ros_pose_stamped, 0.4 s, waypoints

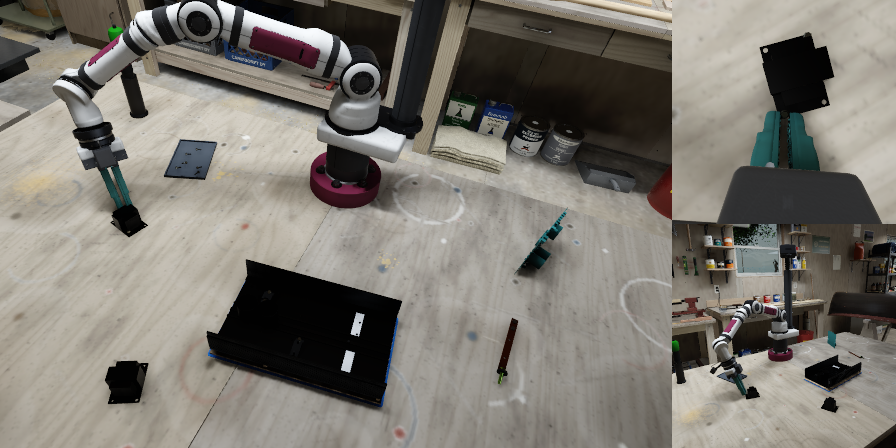R 298 -396 779, 19 29 -94, 81 -58 -2, 6. Camera 760 214 1432, -67 -20 -72, -36 93 8
pose: {position: {x: 0.2979, y: -0.3957, z: 0.7788}, orientation: {x: -0.876, y: -0.448, z: -0.153, w: 0.089}}
gripper: {position: 0.0062}

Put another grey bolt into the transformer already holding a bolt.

pose: {position: {x: 0.2986, y: -0.3951, z: 0.7788}, orientation: {x: -0.876, y: -0.448, z: -0.153, w: 0.088}}
gripper: {position: 0.0212}
